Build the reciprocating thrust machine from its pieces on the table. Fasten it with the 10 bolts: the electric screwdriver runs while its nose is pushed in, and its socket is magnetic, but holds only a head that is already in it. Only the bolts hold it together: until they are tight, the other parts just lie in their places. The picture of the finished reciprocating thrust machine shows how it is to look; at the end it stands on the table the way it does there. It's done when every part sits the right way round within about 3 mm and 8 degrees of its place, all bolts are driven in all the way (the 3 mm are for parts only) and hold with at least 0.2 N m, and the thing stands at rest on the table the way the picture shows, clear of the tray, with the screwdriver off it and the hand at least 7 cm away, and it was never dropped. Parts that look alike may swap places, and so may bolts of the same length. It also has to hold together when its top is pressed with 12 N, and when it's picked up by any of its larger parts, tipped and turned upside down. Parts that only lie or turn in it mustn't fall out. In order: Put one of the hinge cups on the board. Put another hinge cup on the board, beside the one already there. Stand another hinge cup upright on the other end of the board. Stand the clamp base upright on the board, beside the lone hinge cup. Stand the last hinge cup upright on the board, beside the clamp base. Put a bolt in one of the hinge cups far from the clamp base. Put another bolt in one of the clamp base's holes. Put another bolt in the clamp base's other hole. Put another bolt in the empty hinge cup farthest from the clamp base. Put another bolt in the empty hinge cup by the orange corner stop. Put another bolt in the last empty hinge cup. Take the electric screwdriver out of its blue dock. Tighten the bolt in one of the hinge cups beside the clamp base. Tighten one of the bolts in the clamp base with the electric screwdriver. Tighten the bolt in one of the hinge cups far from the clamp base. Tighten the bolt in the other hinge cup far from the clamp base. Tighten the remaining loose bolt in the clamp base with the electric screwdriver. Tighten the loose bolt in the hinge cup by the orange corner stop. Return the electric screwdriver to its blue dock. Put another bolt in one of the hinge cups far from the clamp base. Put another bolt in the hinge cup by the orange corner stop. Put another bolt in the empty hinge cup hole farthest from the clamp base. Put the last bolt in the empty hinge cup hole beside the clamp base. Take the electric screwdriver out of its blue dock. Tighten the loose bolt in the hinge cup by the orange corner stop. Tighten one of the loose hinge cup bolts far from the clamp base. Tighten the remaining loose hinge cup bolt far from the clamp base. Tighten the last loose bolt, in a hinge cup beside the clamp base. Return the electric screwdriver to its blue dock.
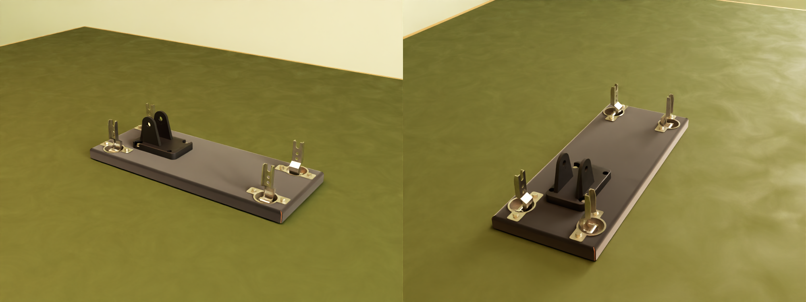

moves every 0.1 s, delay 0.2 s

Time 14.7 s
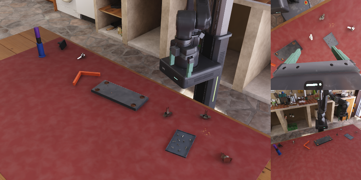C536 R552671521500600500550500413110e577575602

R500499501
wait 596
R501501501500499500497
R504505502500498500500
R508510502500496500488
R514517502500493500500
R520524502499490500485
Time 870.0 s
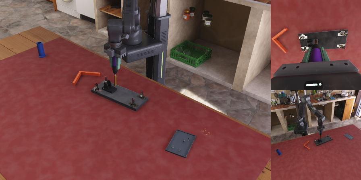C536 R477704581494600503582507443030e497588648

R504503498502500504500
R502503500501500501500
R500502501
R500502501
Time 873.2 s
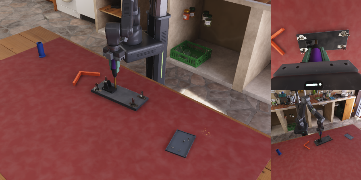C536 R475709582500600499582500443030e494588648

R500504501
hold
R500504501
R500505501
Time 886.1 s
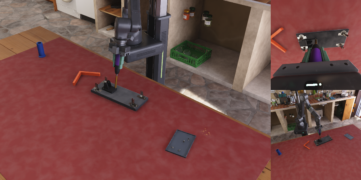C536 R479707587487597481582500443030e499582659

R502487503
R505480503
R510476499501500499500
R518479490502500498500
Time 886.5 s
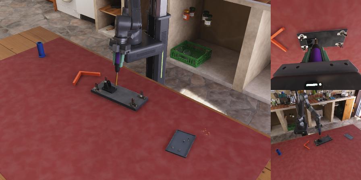C536 R479703587487597481582500443030e499581661

R525485480503500498500
R532492472505500497500
R536497467506500496500
R538498465506500495500
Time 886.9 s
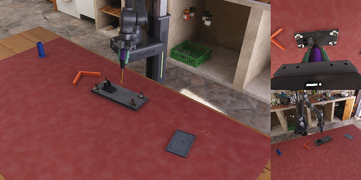C536 R488695581490598485582500443030e501580663

R538498466505500495500
R535500469505500496500
R530503473505500497500
R522508480503500497500
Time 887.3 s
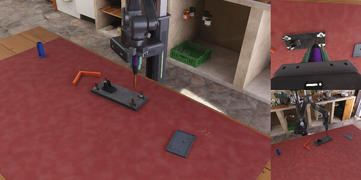C536 R507696564497600496582500443030e509589646

R514512488501500498500
R506511495
R502508500
R500504502
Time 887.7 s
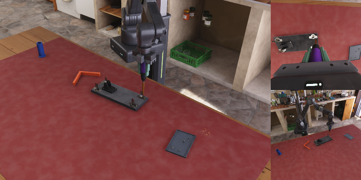C536 R514700557499600499582500443030e512595638

hold
hold
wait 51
R501500503499500501500
R503502505498500502500
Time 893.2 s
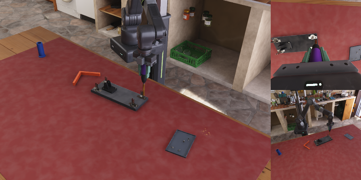C536 R514702557499600499582500443030e512596638

R506504507496500503500
R507506509495500504500
R508506510495499505500
R508505510495500505500
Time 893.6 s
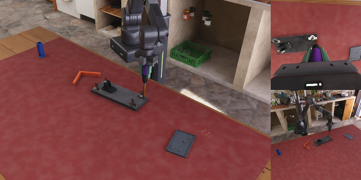C536 R516704559496600495582501443030e514595640

R506504509496500504500
R504503507497500503500
R502503504
R500502502
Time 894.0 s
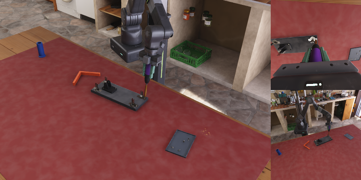C536 R519707563489599488582503443030e517593643

R499502501
R499501500
R498500500
R497500499
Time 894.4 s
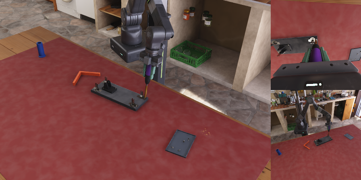C536 R519708564488599488582503443030e518593643

R497500498
R496500497501500499500
R494499495504500496500
R493499494506500494500
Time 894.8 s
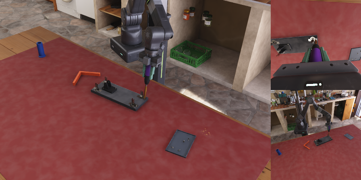C536 R518708563488599488582503443030e518593643

R493498493507500493500
R493498494506500494500
R496499497504500496500
R499499500
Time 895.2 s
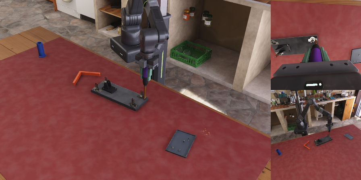C536 R516708560498600497582500443030e514596638

R500499502
R500500502
hold
R500501501
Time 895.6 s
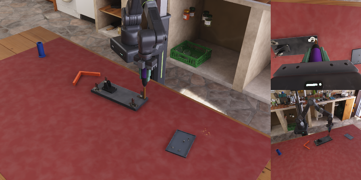C536 R515708559500600499582500443030e513597636

R500502501
hold
R500503502
hold
hold
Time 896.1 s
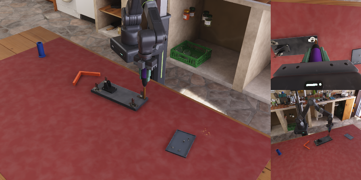C536 R515708559500600499582500443030e513597636

R500503501
hold
R500504501
hold
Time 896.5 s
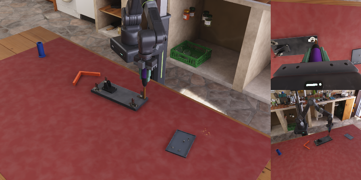C536 R515709559500600499582500443030e513597636

R500504502
hold
R499504502
hold
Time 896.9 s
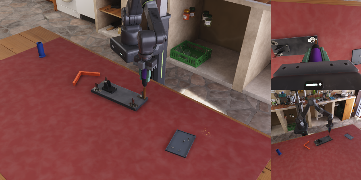C536 R515709559500600499582500443030e513598636

R500505501
hold
hold
hold
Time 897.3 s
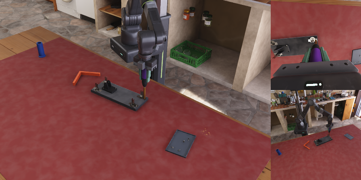C536 R515710559500600499582500443030e513598636

R500505502
hold
hold
hold
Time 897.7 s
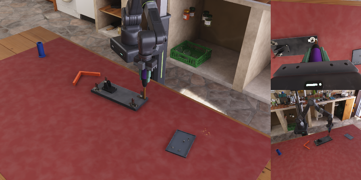C536 R515710559500600499582500443030e513598636

R500505501
hold
hold
R499505502
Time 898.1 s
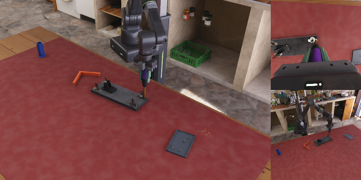C536 R515710559500600499582500443030e514598636

hold
hold
R500505501
hold
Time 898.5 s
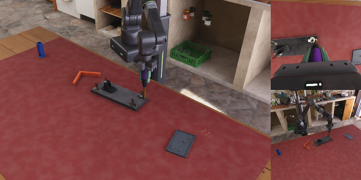C536 R515710559500600499582499443030e513598636

hold
hold
hold
hold
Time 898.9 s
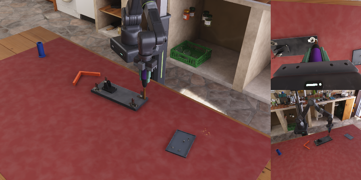C536 R515710559500600499582500443030e513598635

hold
hold
hold
hold
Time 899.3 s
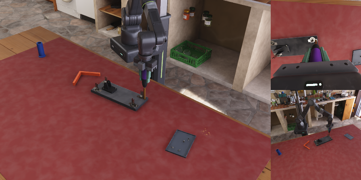C536 R515710559500600499582500443030e513598635

hold
hold
hold
hold
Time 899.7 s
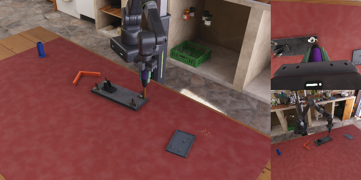C536 R515710559500600499582500443030e513598635

hold
hold
hold
hold
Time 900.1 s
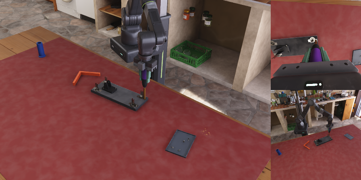C536 R515710559500600499582500443030e513598635

hold
hold
hold
hold
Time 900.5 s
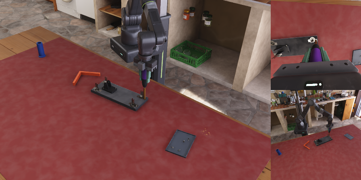C536 R515710559500600499582500443030e513598635

hold
hold
hold
R500504501500500500500
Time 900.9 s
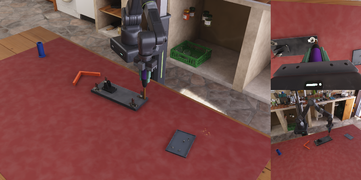C536 R515710559500600499582500443030e513598635

R502501500501500502500
R504497498503500504500
R506498495505500506500
R508501494506500508500
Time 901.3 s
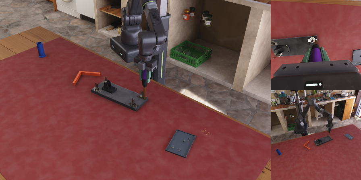C536 R515710559498600500582501443030e514599635

R510502493506500510500
R511503493506500512500
R511504493507500512500
R511504494507500511500
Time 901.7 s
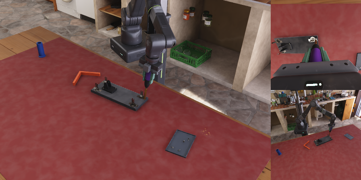C536 R519710556486599510581517444030e520605630

R508504495505500509500
R505503497503500506500
R501501499
R498498501499500499500
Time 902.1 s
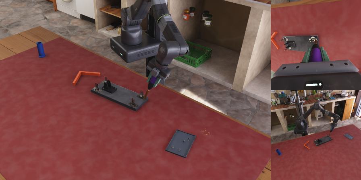C536 R524711553470593520577536447030e528616623

R497497502498500497500
R496496502498500497500
R497495502498499498500
hold
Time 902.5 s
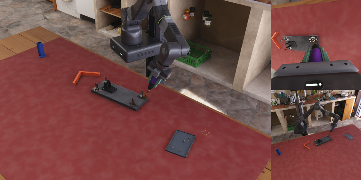C536 R524711553470593520577536447030e527615624

R499494501
R500493501500500500500
hold
hold
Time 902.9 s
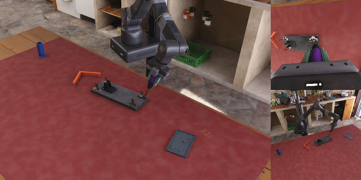C536 R523710553471594519578534447030e526613624

hold
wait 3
R500498501500500499500
hold
hold
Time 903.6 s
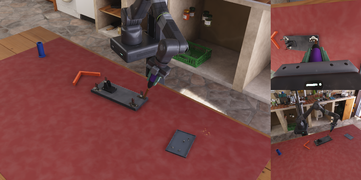C536 R523709553472594518578534447030e526613625

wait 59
R500496500
R501492499
R502486498
R503480497499500500500
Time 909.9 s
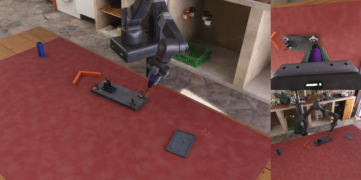C536 R523708553472594519578533447030e526613625

R499478494498500497500
R491479491496500494500
R479483487494501491500
R468488484492501489500
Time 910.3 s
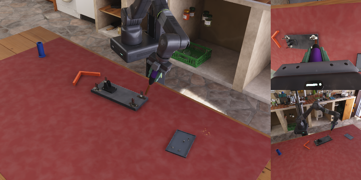C536 R524701551474595517578531446030e525611626

R464495484491500488500
R466500486492500488500
R474504490494500491500
R483509494496500494500
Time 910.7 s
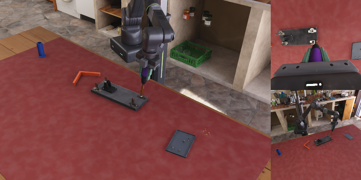C536 R512696545490599506582512443030e514606628

R492511497498500497500
R497509500499500499500
R500504501
R500500501
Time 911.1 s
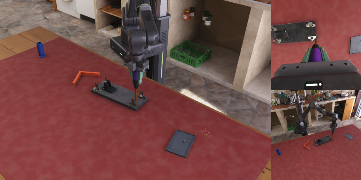C536 R504701541500600500582500443030e508606626

hold
hold
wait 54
R502500501501500501500
R504502501502500504500
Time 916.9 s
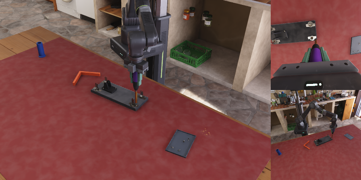C536 R504702541500600500582500443030e508606626

R508506501503500506500
R511508500504500508500
R511509500505500508500
R508507501504500506500
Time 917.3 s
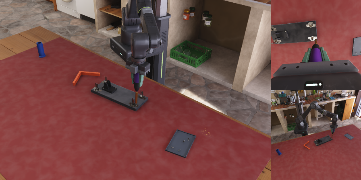C536 R506703541495600503582506443030e510608625

R504504501502500504500
R501502501
R500502501
R500502501
